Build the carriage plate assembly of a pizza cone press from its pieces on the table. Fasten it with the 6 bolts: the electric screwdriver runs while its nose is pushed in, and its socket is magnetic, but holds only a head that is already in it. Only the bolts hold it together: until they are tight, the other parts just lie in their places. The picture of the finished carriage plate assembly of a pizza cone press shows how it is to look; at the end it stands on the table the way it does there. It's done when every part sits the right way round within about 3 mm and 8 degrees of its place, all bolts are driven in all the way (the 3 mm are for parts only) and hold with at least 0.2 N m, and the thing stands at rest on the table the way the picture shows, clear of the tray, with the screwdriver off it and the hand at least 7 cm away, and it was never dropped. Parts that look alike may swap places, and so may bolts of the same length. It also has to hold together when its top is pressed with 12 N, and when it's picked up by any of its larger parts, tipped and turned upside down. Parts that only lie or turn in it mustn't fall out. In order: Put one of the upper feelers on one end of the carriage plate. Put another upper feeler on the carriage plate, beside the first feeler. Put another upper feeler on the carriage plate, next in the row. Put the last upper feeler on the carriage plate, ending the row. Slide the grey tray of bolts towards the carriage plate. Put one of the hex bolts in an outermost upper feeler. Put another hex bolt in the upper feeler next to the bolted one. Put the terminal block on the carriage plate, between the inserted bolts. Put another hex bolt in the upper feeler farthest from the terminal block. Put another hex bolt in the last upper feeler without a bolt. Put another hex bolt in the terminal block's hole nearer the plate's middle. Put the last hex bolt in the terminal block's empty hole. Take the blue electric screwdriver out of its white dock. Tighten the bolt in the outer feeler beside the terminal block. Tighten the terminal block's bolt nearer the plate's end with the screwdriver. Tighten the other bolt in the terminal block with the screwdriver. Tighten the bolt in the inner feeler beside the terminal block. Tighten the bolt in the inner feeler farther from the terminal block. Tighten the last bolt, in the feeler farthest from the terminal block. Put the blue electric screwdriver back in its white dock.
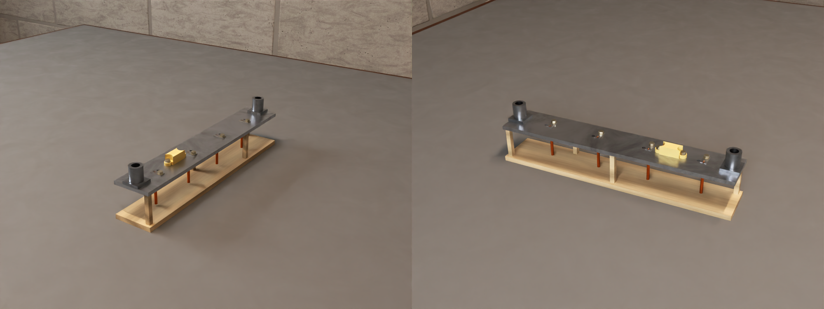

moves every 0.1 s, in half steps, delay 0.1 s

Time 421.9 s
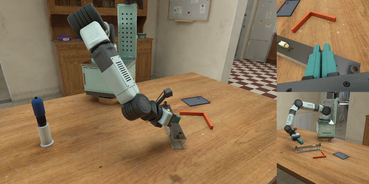C523 R542596400575548545552499414006e456507408

R500520488
R502514497
hold
hold
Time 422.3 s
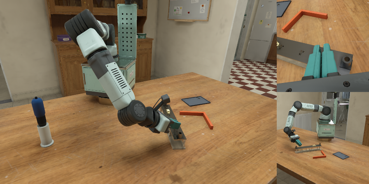C523 R542599398577547543549499413006e456510408

R499500502
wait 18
R500502500
R500504500
R500506500
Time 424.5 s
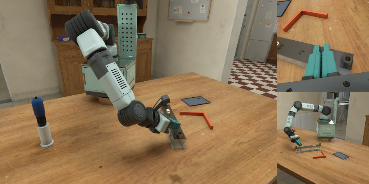C523 R542599399577547543549499413006e456510408

R500506500
R500506500
hold
R501502503
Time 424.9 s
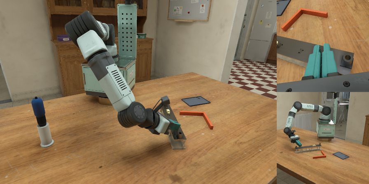C523 R542600399577547543549499413006e456511408

R502502504
hold
R500502500
R499502497
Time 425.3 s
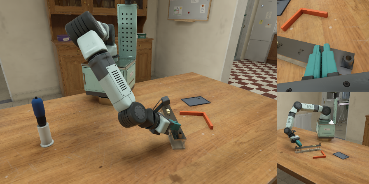C523 R542601399577547543549499413006e456511408

hold
R503500499
R503500502501502498500
R501500503503502495500
